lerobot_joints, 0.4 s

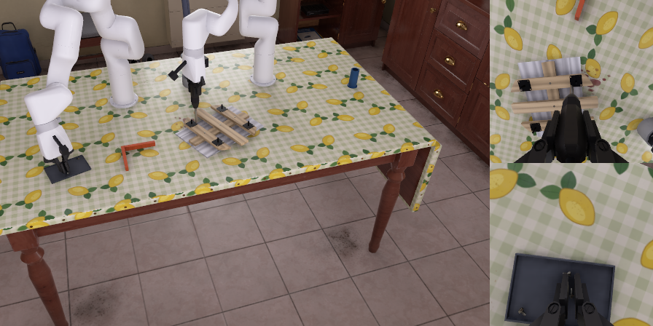R joints -29 22 -7 128 47 27 -100, 481 -601 792, 32 13 -94, 39 -92 1, 8. L joints 28 7 26 114 -4 58 -14, 363 -71 963, 2 -2 -100, -94 -34 -1, 31. Camera 1942 -414 1961, -72 25 -65, 31 95 3
{"right_j1.pos": -28.6, "right_j2.pos": 21.5, "right_j3.pos": -7.2, "right_j4.pos": 127.9, "right_j5.pos": 46.9, "right_j6.pos": 27.3, "right_j7.pos": -99.9, "right_grip.pos": 9, "left_j1.pos": 28.0, "left_j2.pos": 6.8, "left_j3.pos": 26.1, "left_j4.pos": 114.1, "left_j5.pos": -3.8, "left_j6.pos": 57.9, "left_j7.pos": -14.4, "left_grip.pos": 35}

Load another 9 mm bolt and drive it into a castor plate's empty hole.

{"right_j1.pos": -28.8, "right_j2.pos": 21.7, "right_j3.pos": -7.1, "right_j4.pos": 128.0, "right_j5.pos": 47.3, "right_j6.pos": 27.0, "right_j7.pos": -100.3, "right_grip.pos": 0, "left_j1.pos": 28.0, "left_j2.pos": 6.9, "left_j3.pos": 26.1, "left_j4.pos": 114.4, "left_j5.pos": -3.8, "left_j6.pos": 57.8, "left_j7.pos": -14.4, "left_grip.pos": 0}
